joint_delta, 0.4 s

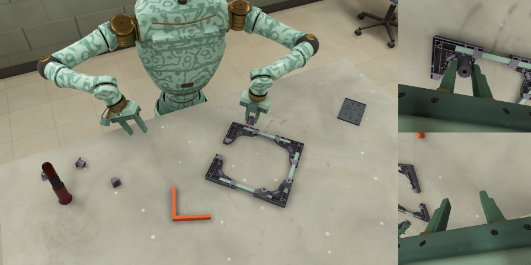R joints 76 71 -60 123 117 -89 -81, 467 -258 142, 18 36 -92, -37 -84 -40, 53. L joints 93 48 -85 114 120 -108 62, 471 197 94, -3 -4 -100, 61 79 -5, 26. Torso joints 223. Base. Camera 1338 -238 1086, -64 16 -75, 24 97 0

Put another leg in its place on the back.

R503570461421529442774504 L455497485499423521490474 B500500500
